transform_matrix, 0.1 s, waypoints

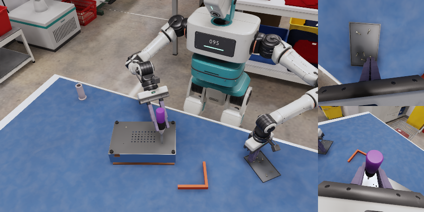R 600 -46 222, 46 54 -71, 76 -65 0, 36. L 428 330 16, -3 -4 -100, 89 -45 0, 2. Base. Camera 1268 360 1111, -61 -38 -70, -49 87 -5
right matrix: 0.461 0.757 0.463 0.600 0.536 -0.653 0.535 -0.046 0.708 0.001 -0.706 0.222; gripper: 0.036
left matrix: 0.452 0.891 -0.025 0.428 0.891 -0.453 -0.041 0.330 -0.048 -0.004 -0.999 0.016; gripper: 0.002
base: 0.000 0.000 0.000

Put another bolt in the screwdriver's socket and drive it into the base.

right matrix: 0.465 0.759 0.457 0.599 0.540 -0.652 0.532 -0.046 0.701 -0.001 -0.713 0.218; gripper: 0.000
left matrix: 0.438 0.898 -0.027 0.428 0.897 -0.439 -0.042 0.330 -0.050 -0.005 -0.999 0.015; gripper: 0.000
